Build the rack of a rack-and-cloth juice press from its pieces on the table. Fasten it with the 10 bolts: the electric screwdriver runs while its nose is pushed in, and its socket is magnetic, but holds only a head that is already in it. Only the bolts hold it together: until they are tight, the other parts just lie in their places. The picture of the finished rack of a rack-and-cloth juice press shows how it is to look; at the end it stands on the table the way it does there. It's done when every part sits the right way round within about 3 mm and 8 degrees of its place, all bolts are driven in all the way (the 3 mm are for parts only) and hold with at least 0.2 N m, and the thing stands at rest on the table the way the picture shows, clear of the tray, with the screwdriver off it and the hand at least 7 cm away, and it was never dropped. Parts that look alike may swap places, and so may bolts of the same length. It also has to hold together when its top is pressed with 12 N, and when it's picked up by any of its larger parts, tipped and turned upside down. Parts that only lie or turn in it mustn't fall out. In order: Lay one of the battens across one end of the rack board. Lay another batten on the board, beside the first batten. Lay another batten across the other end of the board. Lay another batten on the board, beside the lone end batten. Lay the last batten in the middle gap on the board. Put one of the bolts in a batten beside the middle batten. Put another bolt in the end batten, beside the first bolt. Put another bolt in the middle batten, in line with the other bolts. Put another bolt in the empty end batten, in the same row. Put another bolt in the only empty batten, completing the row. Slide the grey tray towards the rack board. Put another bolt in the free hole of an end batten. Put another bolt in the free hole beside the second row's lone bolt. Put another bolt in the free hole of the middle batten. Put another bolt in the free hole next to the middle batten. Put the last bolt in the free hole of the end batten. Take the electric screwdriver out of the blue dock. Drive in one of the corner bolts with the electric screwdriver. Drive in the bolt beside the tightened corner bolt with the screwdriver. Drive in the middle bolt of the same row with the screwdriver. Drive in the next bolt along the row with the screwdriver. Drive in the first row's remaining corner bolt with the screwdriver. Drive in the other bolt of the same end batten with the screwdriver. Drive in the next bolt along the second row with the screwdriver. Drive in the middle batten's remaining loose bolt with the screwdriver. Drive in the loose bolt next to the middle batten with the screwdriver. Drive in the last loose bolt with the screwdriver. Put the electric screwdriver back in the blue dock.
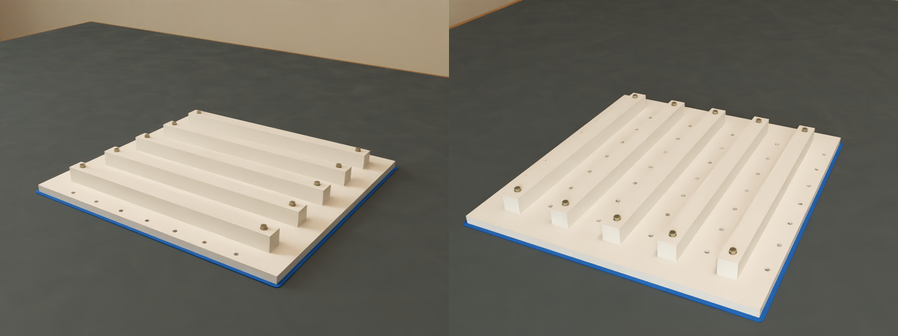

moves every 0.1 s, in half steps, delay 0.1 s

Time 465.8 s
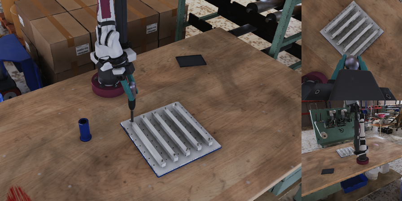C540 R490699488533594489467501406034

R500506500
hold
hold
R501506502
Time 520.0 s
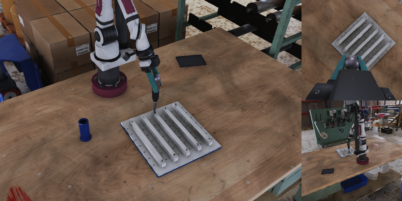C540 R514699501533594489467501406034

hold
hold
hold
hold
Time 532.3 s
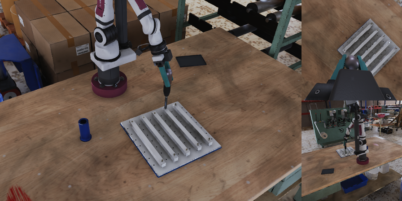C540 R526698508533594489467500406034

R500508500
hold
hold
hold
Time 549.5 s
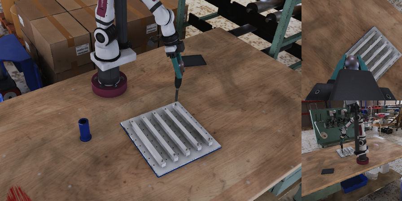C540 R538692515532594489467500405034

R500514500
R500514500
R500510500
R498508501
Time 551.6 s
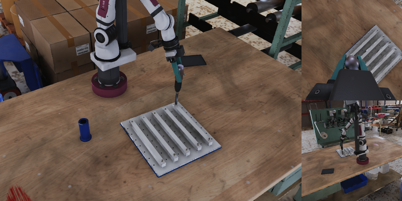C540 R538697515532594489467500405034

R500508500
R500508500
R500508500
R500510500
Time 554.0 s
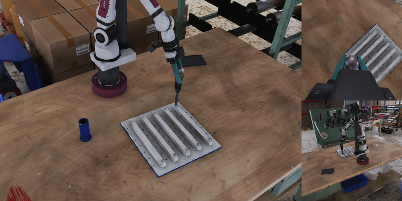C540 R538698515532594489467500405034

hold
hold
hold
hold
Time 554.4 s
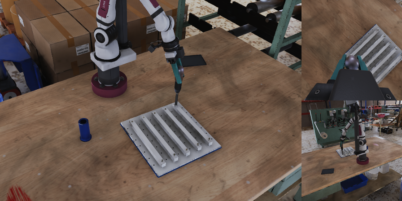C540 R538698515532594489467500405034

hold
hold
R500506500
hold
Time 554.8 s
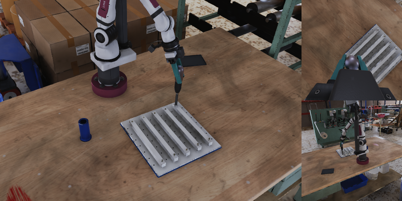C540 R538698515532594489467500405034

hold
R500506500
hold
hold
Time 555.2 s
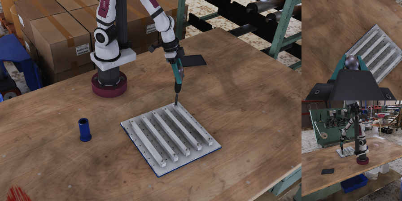C540 R538698515532594489467500405034

R500506500
hold
hold
R500506500
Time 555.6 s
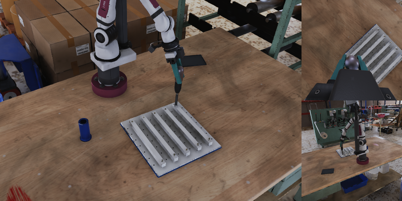C540 R538699515532594489467500405034

hold
hold
R500506500
hold
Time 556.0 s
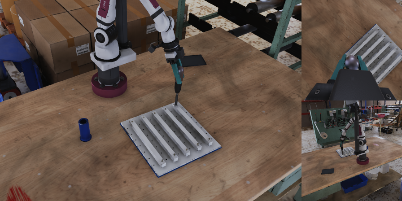C540 R538699515532594489467500405034

hold
R500506500
hold
hold
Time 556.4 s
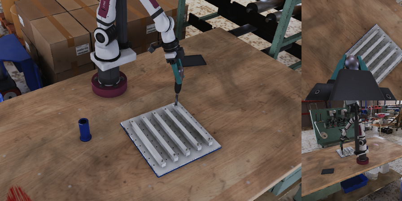C540 R538699515532594489467500405034

R500506500
hold
hold
R500506500
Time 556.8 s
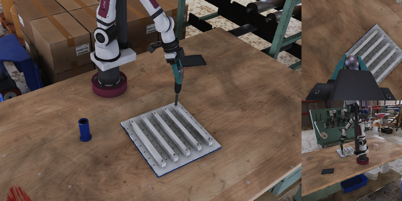C540 R538699515532594489467500405034

hold
hold
hold
R500506500
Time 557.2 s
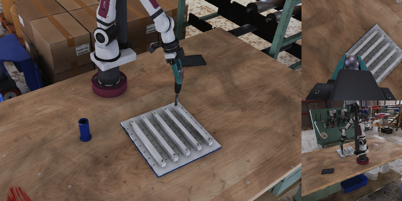C540 R538699515532594489467500405034

hold
hold
hold
hold
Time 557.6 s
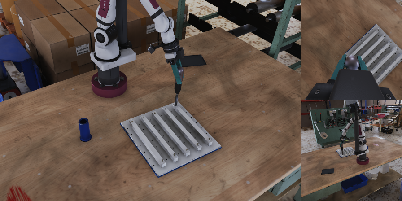C540 R538699515533594489467500405034

hold
hold
R500508500
hold
hold
hold
hold
hold
hold
hold
R500508500
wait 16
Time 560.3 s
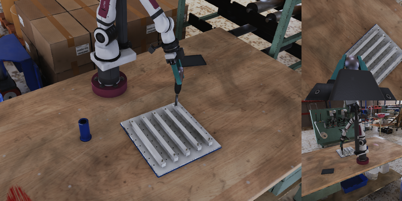C540 R538699515533594489467500405034

hold
hold
hold
hold
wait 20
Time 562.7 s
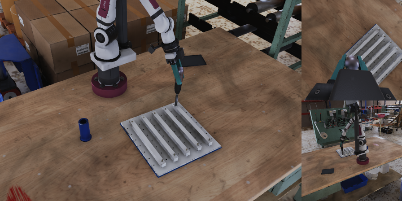C540 R538699515533594489467500405034

hold
hold
hold
hold
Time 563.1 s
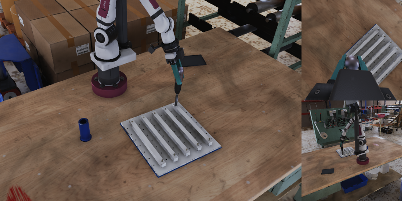C540 R538699515533594489467500405034

hold
hold
hold
hold
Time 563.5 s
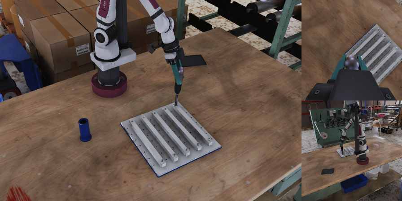C540 R538699515533594489467500405034

hold
hold
hold
hold
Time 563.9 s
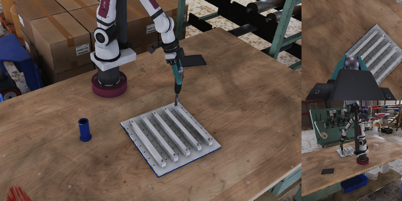C540 R538699515533594489467500405034

hold
hold
hold
hold
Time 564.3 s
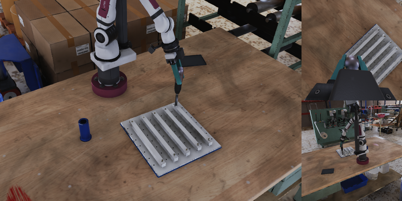C540 R538699515533594489467500405034

hold
hold
hold
hold
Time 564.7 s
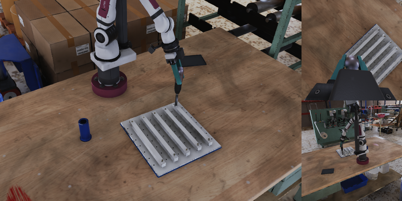C540 R538699515533594489467500405034

hold
hold
hold
hold
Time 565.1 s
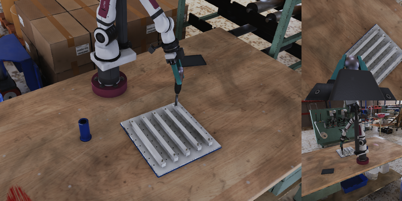C540 R538699515533594489467500405034

hold
hold
hold
hold
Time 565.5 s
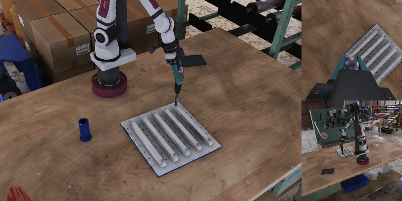C540 R538699515533594489467500405034

hold
hold
hold
hold
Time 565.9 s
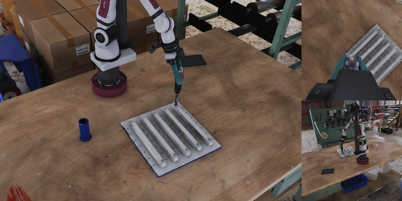C540 R538699515533594489467500405034

hold
hold
hold
hold
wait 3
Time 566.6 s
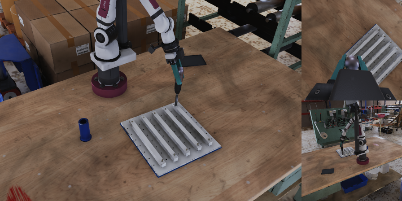C540 R538699515533594489467500405034

hold
hold
hold
hold
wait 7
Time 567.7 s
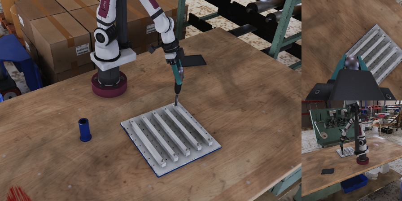C540 R538699515533594489467500405034

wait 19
R500506500
R500502500
R500494500
R498482501
R502472495
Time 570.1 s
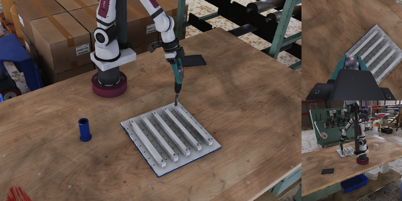C540 R538698515533594489467500405034

R511460478
R525462458
R538476431
R549492412
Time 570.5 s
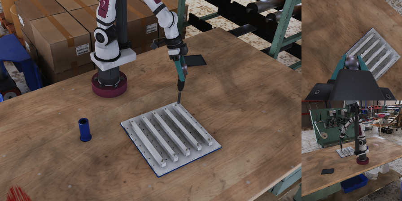C540 R542692509532594489468500405034

R553498403
R555498402
R555498402
R554498404
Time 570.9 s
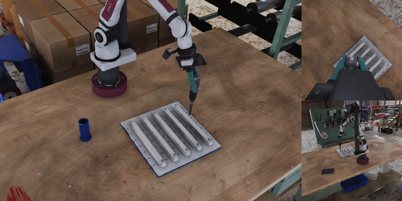C540 R551691492532594490468501405034

R551498411
R545498418
R540498425
R535500437
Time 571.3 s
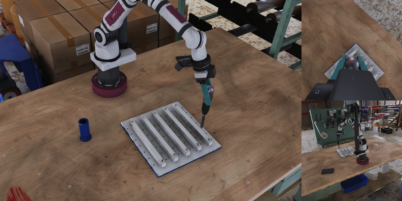C540 R562691472532594490468500405034

R527500452
R518500470
R510500484
R503500494
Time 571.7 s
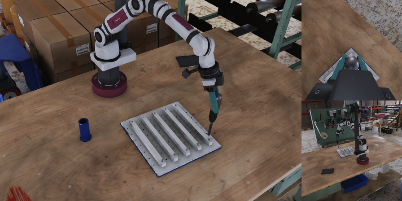C540 R567692464532594489467500405034

hold
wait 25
R500500500
R502506499
R502512499
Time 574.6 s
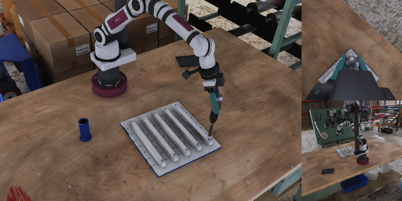C540 R568692463532594489467500405034

R500514500
R500512500
R500510500
R500508500
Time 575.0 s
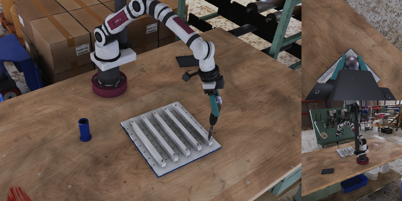C540 R568695463532594489467500405034

R500506500
hold
hold
hold
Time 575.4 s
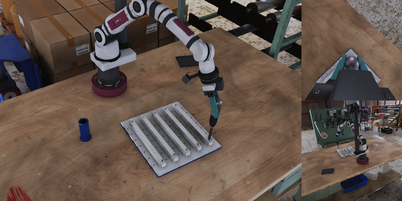C540 R568696463532594489467500405034

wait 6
R500500500
R500502500
hold
R501504502
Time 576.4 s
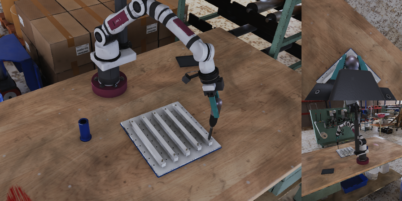C540 R568696463532594489467500405034

R501506502
R501508502
R501510502
R501512502
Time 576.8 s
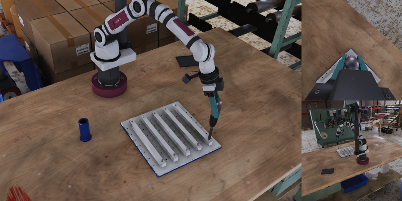C540 R568697463532594488467499405034

hold
R500510500
R500510500
hold
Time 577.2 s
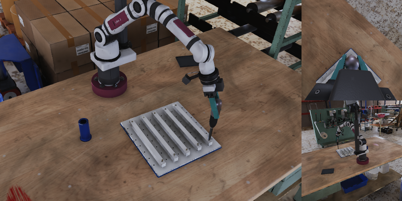C540 R568698463533594489467500405034

hold
R500508500
hold
hold
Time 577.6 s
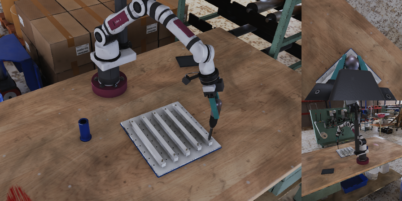C540 R568698463533594489467500405034

hold
R500510500
hold
hold
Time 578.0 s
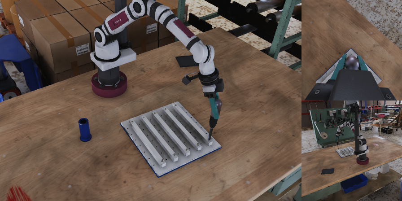C540 R568698463533594489467500405034

hold
hold
hold
hold
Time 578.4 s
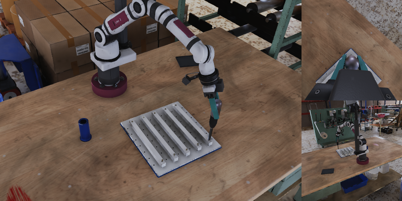C540 R568698463533594489467500405034

hold
hold
hold
hold
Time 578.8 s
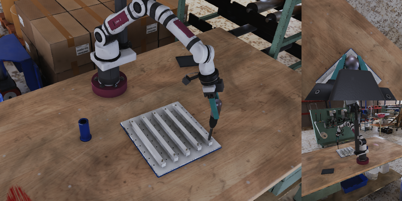C540 R568698463533594489467500405034

hold
hold
hold
hold
